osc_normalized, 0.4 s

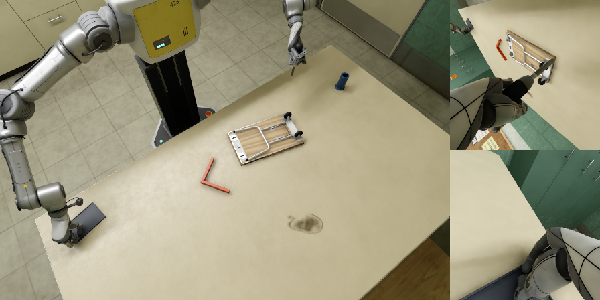R 457 -711 766, 4 8 -100, 73 -68 -3, 0, tips 18 39 122, 19 61 123, 7 47 80, -11 44 71. L 433 475 1022, 94 23 -26, -11 91 40, 0, tips 25 -81 121, 25 -86 105, 5 -61 92, -13 -52 86. Base. Camera 1005 -299 1894, -42 23 -88, 56 83 -5

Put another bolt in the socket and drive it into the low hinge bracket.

[0.000, 0.000, 0.000, 0.000, 0.000, 0.000, 1.00, 0.005, 0.020, 0.000, 0.001, -0.027, 0.003, 0.000, 0.000, 0.000, 0.000, 0.000, 0.000, 0.000, 0.000, 0.000, 0.000, 0.000, 0.000, 1.00, 0.000, 0.000, 0.000, 0.000, 0.000, 0.000, 0.000, 0.000, 0.000, 0.000, 0.000, 0.000, 0.000, 0.000, 0.000]
